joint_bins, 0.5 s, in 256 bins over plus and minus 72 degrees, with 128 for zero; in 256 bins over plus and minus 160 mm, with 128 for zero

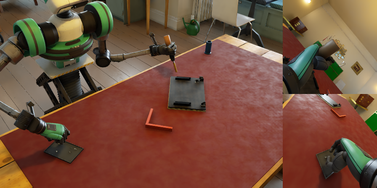R joints 32 66 -28 94 104 -73 -51, 449 -309 798, -20 9 -97, 44 90 -1, 6, tips 18 32 106, 18 62 108, 6 43 74, -10 40 66, -21 39 60. L joints -6 1 54 112 125 -55 -6, 391 441 984, 66 -70 28, -62 -71 -32, 0, tips 14 -48 121, 23 -44 123, 5 -46 123, -9 -34 65, -21 -36 65. Torso joints 206. Base. Camera 1409 -653 1720, -62 54 -58, 66 75 0

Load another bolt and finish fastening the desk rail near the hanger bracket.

126 123 125 121 125 130 121 16 128 128 128 128 128 128 128 128 128 128 128 128 128 128 128 128 128 128 128 128 128 128 0 128 128 128 128 128 128 128 128 128 128 128 128 128 128 128 128 128 128 128
